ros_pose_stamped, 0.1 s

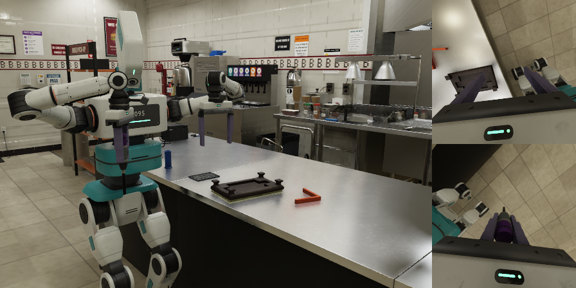R 401 -213 293, 0 0 -100, 64 -77 0, 33. L 399 210 292, 0 0 -100, -26 -97 0, 114. Base. Camera 1520 -768 588, -74 64 -20, 66 75 0
right_pose: {position: {x: 0.4010, y: -0.2127, z: 0.2926}, orientation: {x: 0.940, y: 0.343, z: 0.001, w: 0.000}}
right_gripper: {position: 0.0332}
left_pose: {position: {x: 0.3995, y: 0.2105, z: 0.2925}, orientation: {x: -0.991, y: 0.131, z: 0.001, w: 0.001}}
left_gripper: {position: 0.1137}
base: {forward: 0.0000, left: 0.0000, turn_left: 0.000}

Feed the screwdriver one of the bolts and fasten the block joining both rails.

right_pose: {position: {x: 0.4007, y: -0.2127, z: 0.2937}, orientation: {x: 0.939, y: 0.343, z: 0.002, w: 0.000}}
right_gripper: {position: 0.0003}
left_pose: {position: {x: 0.3990, y: 0.2105, z: 0.2926}, orientation: {x: -0.991, y: 0.131, z: 0.001, w: 0.001}}
base: {forward: 0.0564, left: 0.0000, turn_left: 0.000}
